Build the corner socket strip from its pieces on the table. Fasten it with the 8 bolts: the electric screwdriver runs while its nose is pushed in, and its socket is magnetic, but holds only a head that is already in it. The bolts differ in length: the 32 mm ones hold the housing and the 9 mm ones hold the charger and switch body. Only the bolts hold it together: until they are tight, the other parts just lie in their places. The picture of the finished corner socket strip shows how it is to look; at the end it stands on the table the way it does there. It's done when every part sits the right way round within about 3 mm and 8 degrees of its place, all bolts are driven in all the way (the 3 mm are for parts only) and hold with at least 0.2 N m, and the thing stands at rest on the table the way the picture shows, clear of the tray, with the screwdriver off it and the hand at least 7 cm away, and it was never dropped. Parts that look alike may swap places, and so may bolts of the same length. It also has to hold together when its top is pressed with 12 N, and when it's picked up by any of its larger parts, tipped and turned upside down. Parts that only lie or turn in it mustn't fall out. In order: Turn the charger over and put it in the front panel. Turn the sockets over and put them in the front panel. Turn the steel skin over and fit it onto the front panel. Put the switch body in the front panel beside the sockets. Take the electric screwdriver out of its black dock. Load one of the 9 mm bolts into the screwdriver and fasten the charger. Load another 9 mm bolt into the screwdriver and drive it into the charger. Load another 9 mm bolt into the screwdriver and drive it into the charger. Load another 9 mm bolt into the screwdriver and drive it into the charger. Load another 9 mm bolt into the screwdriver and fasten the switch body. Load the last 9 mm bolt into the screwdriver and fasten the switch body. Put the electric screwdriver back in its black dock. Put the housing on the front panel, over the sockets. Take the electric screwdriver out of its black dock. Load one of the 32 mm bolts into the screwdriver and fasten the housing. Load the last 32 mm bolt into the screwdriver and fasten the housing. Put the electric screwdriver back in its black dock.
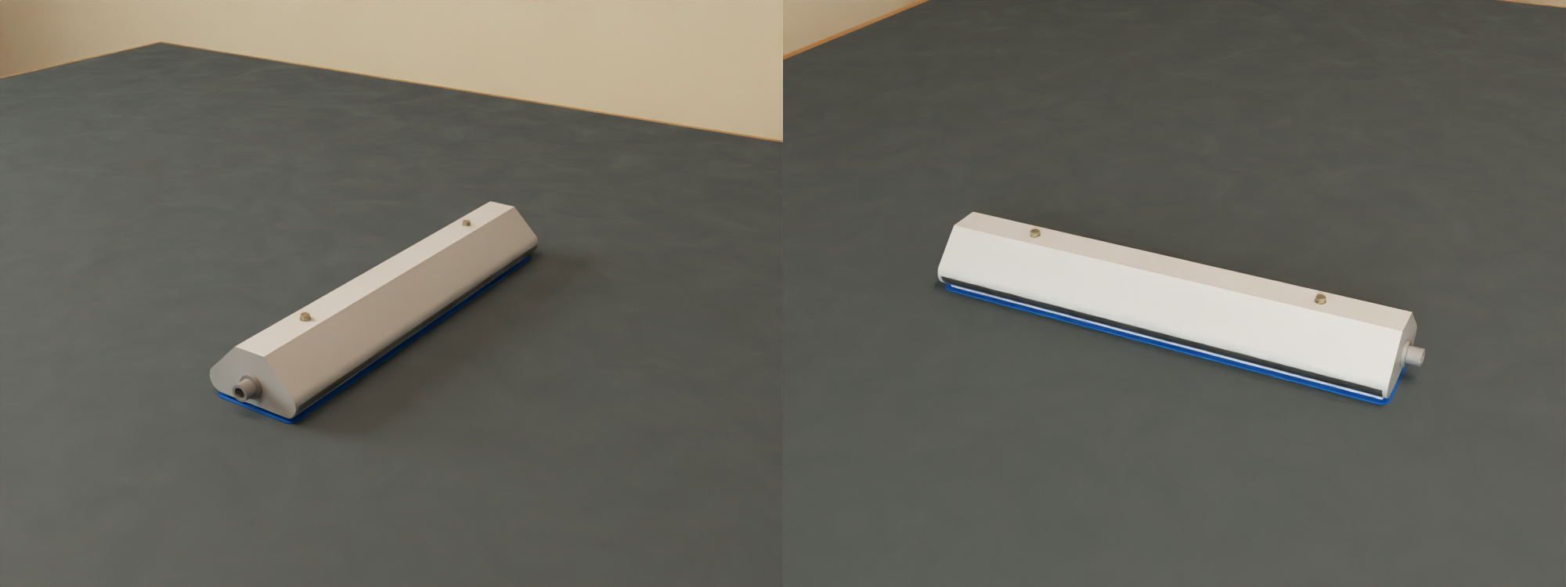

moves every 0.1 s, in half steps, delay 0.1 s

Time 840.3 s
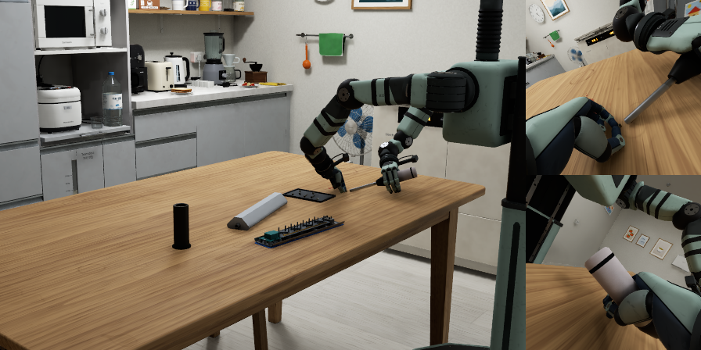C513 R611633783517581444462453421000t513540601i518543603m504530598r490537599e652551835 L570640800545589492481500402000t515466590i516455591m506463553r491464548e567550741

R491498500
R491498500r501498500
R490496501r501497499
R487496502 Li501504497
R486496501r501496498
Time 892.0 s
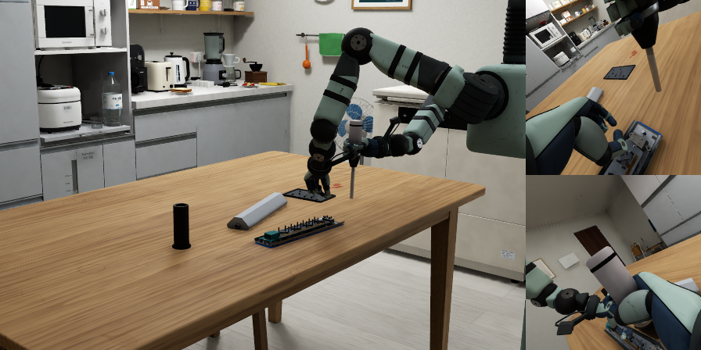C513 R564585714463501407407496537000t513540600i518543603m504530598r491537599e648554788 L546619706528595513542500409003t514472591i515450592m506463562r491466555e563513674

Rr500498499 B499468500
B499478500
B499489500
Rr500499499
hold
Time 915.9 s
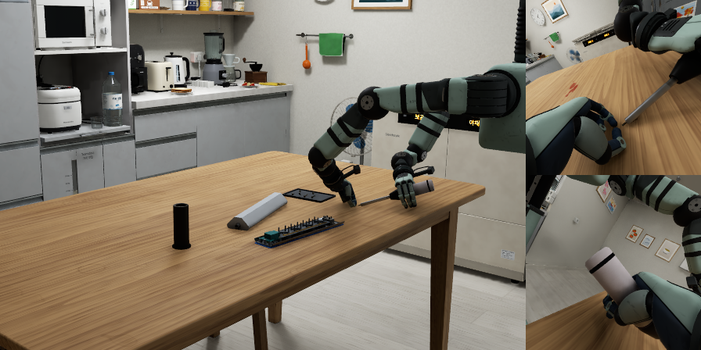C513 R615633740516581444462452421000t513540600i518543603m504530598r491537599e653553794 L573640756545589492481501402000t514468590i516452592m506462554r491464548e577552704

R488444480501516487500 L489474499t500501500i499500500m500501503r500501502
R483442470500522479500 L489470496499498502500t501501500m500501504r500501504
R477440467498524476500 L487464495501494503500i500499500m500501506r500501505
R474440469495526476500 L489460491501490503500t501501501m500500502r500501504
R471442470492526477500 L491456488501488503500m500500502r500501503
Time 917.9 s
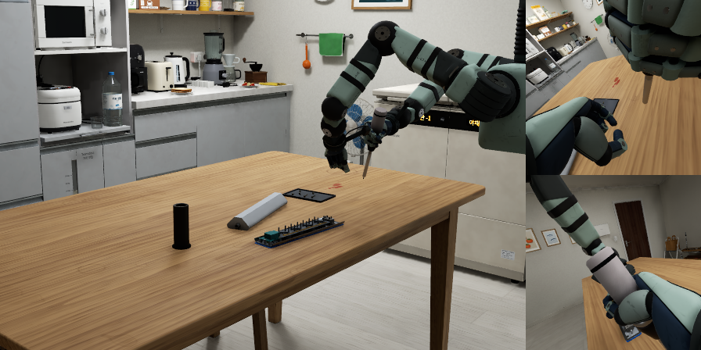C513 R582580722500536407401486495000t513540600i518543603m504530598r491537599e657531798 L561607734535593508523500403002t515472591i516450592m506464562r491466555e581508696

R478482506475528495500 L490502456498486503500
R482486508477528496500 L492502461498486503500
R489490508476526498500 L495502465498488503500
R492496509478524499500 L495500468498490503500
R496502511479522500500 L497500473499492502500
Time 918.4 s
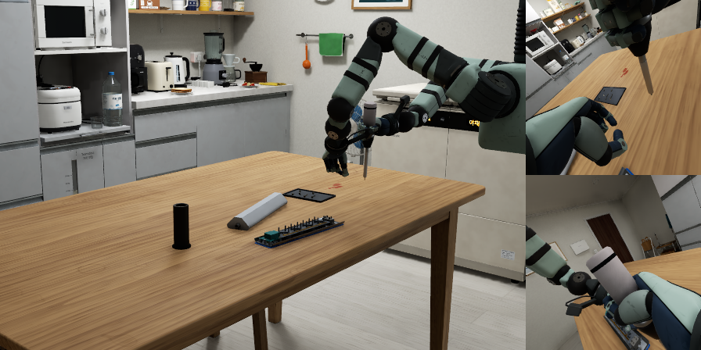C513 R575575723478515404402494521000t513540600i518543603m504530598r491537599e658538800 L558608722531594512536500407002t515472591i516450592m506464562r491466555e580506692

R499512506486516501500 L497500480499494502500
R500524500 L498500483499496502500
R502520497 L500498488
L503498495500498500500
hold
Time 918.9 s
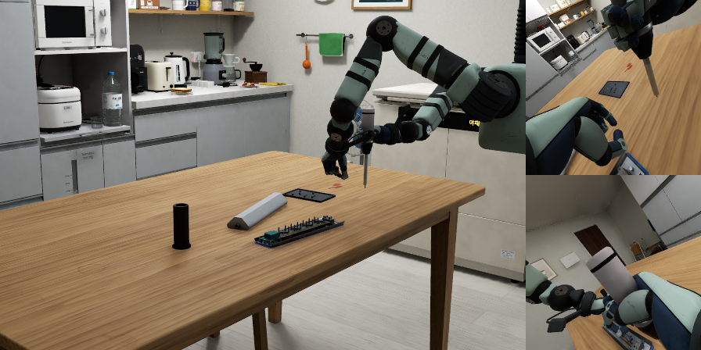C513 R573578725465502406406498535000t513540600i518543603m504530598r491537599e657547799 L557608716529595512542499409002t515472591i516450592m506464562r491466555e579505689

R504498500
hold
hold
B501504500
B502512500
B502521500
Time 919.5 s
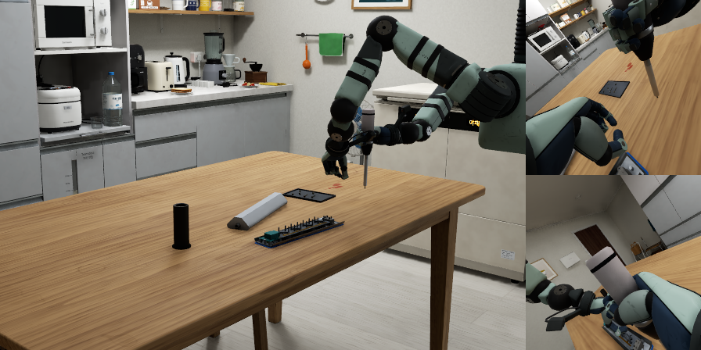C513 R573579725465502406406498535000t513540600i518543603m504530598r491537599e657547799 L557608716529595513542499409002t515472591i516450592m506464562r491466555e579505689

B503529500
B505537500
B506544500
B506550500
B507555500
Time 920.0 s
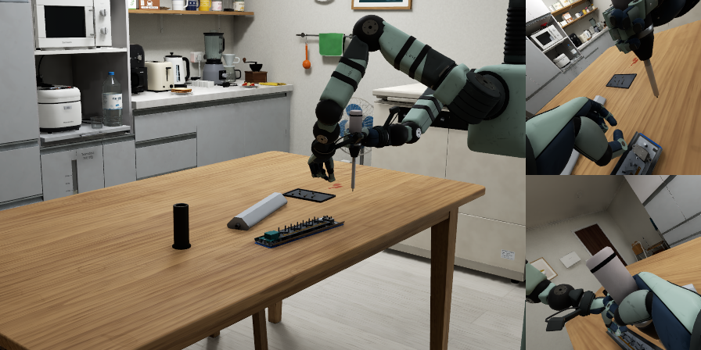C513 R561579713465502406406498535000t513540600i518543603m504530598r491537599e645547788 L545608705528595512542499409002t515472591i516450592m506464562r491466555e566505678

B508560500
B508563500
B508565501
B508566501
B509566500
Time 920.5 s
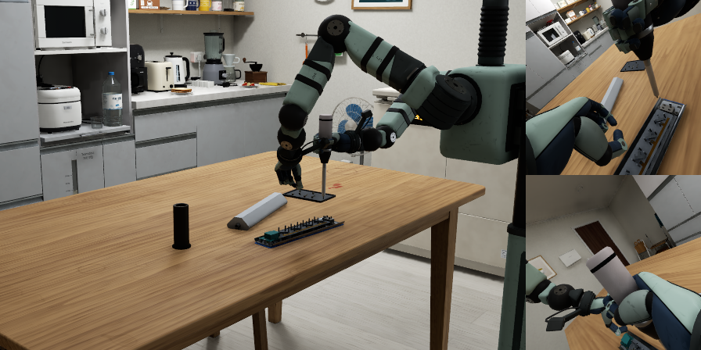C513 R540579694465502406406498535000t513540600i518543603m504530598r491537599e621547766 L523608685529595513542499409002t515472591i516450592m506464562r491466555e543505656

B509564500
B508561500
L503498502 B507557500
B506552500
B506547500
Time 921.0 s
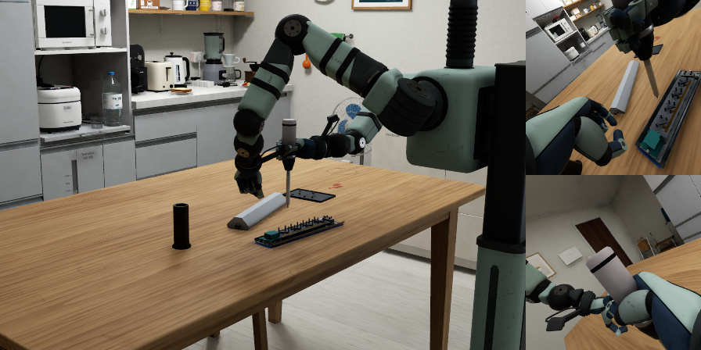C513 R512579668465502406406498535000t513540600i518543603m504530598r491537599e596547743 L495608660529595513542499409002t515472591i516450592m506464562r491466555e518505633

B505540500
B504532500
B503524500
B502516500
B501508500
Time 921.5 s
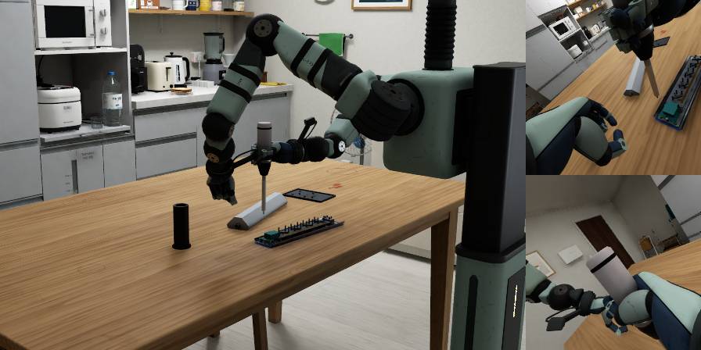C513 R497579655465502406406498535000t513540600i518543603m504530598r491537599e582547730 L481608646529595513542499409002t515472591i516450592m506464562r491466555e504505620

hold
hold
hold
hold
hold
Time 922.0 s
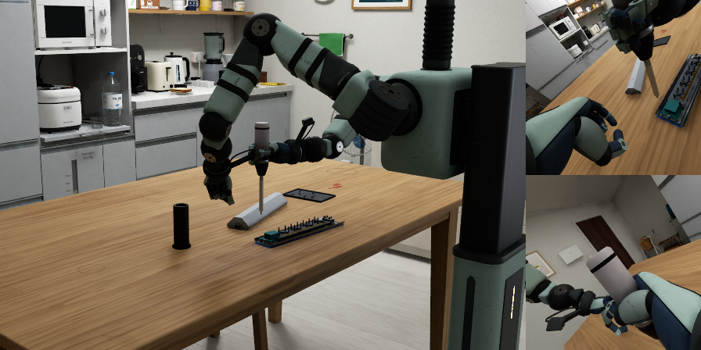C513 R496579654465502406406498535000t513540600i518543603m504530598r491537599e580547729 L480608645528595513542499409002t515472591i516450592m506464562r491466555e502505618

hold
hold
hold
Rt509524486
hold
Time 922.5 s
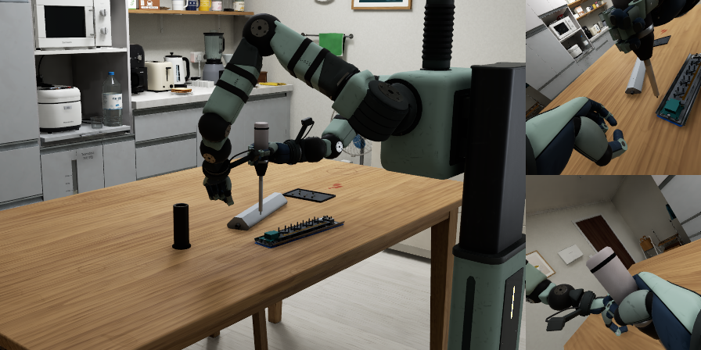C513 R496579654465502406406498535000t513540600i518543603m504530598r491537599e580547728 L480608645529595513542499409002t515472591i516450592m506464562r491466555e502505618

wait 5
R503504499 L503504499
R503516499 L500516500
R503530499 L499528502
R503538499 L498538503
R503538499500502500500 L499538502502500501500
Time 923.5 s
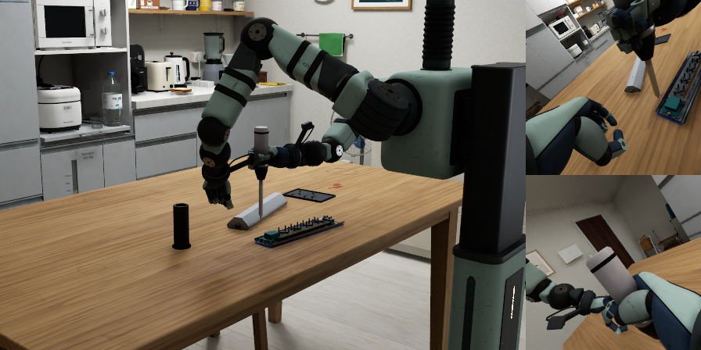C513 R496582654465502406406498535000t513540600i518543603m504530598r491537599e579550728 L479612645529595513542499409002t515472591i516450592m506464562r491466555e500508618

R503532499 L500532500
R503520499 L503520499
R504508500 L504508500
hold
hold
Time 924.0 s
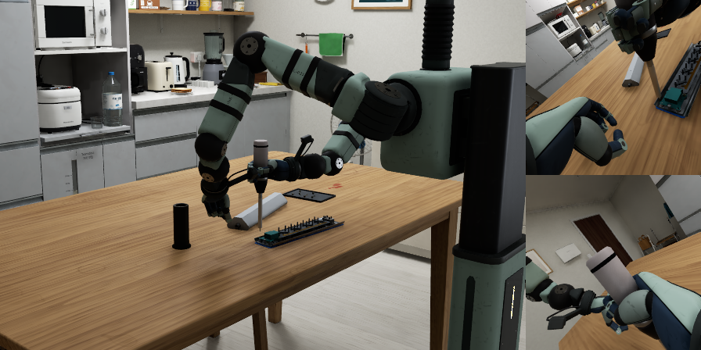C513 R496590654465502406406498535000t513540600i518543603m504530598r491537599e579556726 L479619645529595513542500409002t515472591i516450592m506464562r491466555e497515618

L503498499
hold
hold
hold
hold
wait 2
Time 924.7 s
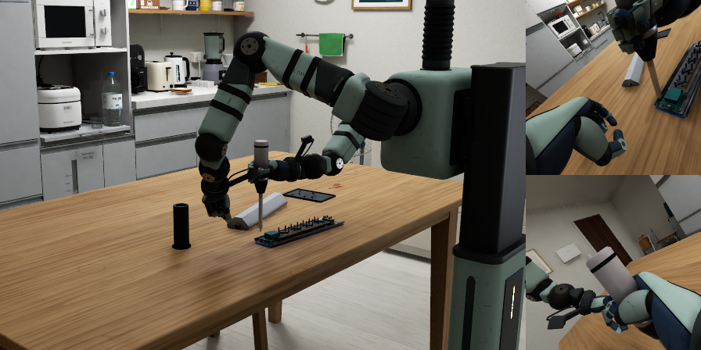C513 R496590654465502407406498535000t513540600i518543603m504530598r491537599e579556726 L479619645528595513542500409002t515472591i516450592m506464562r491466555e497515618

hold
hold
hold
hold
hold
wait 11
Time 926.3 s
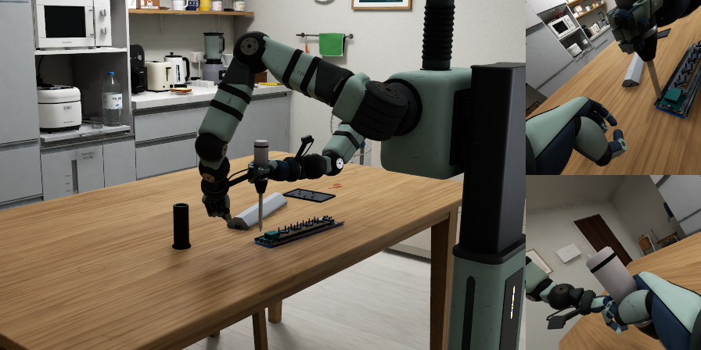C513 R496590654465502407406498535000t513540600i518543603m504530598r491537599e579556726 L479619645528595513542500409002t515472591i516450592m506464562r491466555e497515618

hold
hold
hold
hold
hold
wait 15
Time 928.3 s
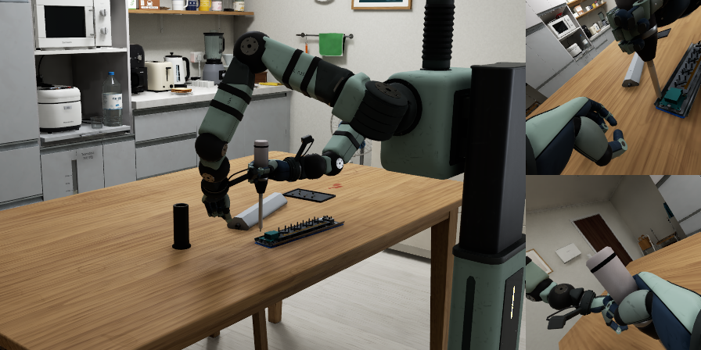C513 R496590654465502407406498535000t513540600i518543603m504530598r491537599e579556726 L479619645528595513542500409002t515472591i516450592m506464562r491466555e497515618

hold
hold
hold
hold
hold
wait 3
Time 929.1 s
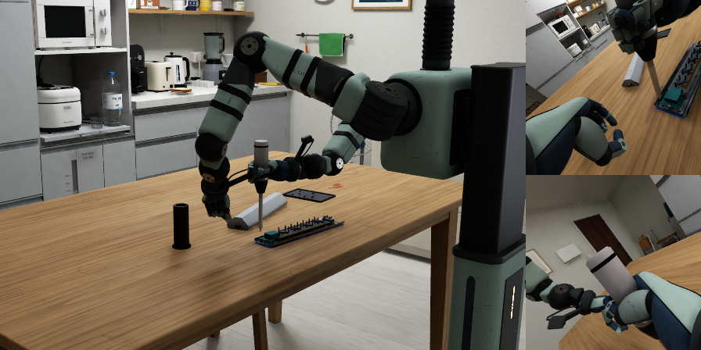C513 R496590654465502407406498535000t513540600i518543603m504530598r491537599e579556726 L479619645528595513542500409002t515472591i516450592m506464562r491466555e497515618

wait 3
R503498499
R504502500
R504506500
R503508502
R502508501
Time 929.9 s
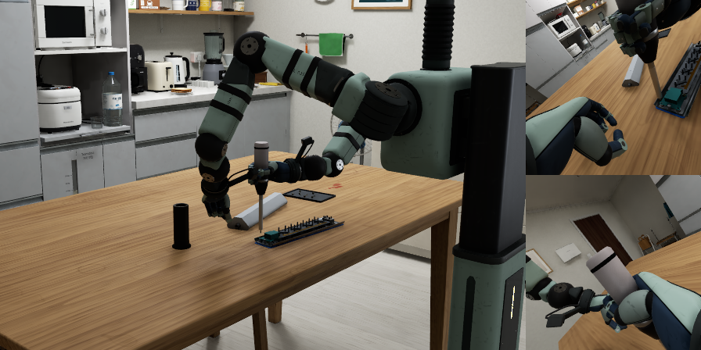C513 R496591654465502406406498535000t513540600i518543603m504530598r491537599e579556726 L479619645528595513542500409002t515472591i516450592m506464562r491466555e497515618

R503508499
R503508499
R504508500
R504506500
R504504500
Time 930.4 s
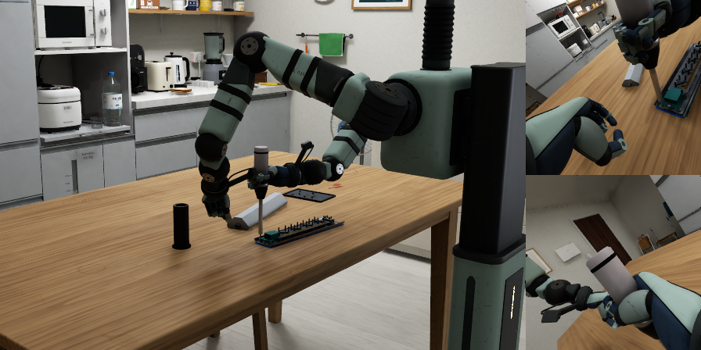C513 R496594654465502406406498535000t513540600i518543603m504530598r491537599e579559725 L479619645528595513542500409002t515472591i516450592m506464562r491466555e497515618

R502502501
hold
hold
hold
hold
Re487488490
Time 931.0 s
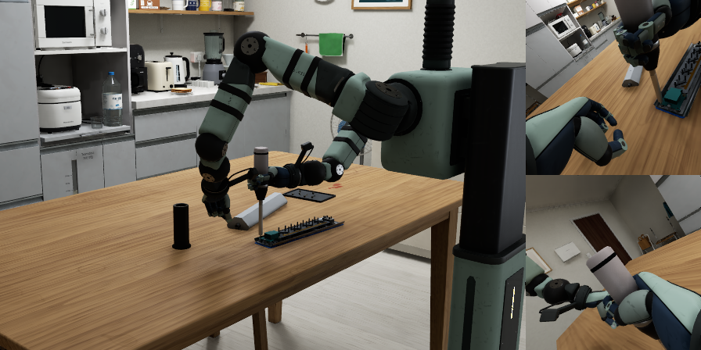C513 R496595654465502407406498535000t513540600i518543603m504530598r491537599e579559725 L479619645528595513542500409002t515472591i516450592m506464562r491466555e497515618

hold
hold
hold
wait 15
R504496500
R504494500
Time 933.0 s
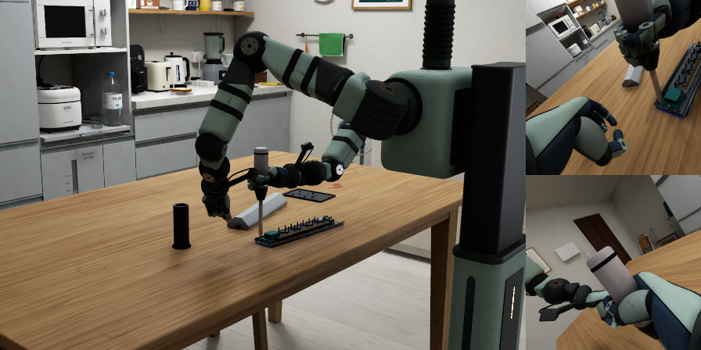C513 R496595654465503407406498535000t513540600i518543603m504530598r491537599e577557724 L479619645528595513542500409002t515472591i516450592m506464562r491466555e497515618

R502492501
R502492501
R504494500
hold
R503500499
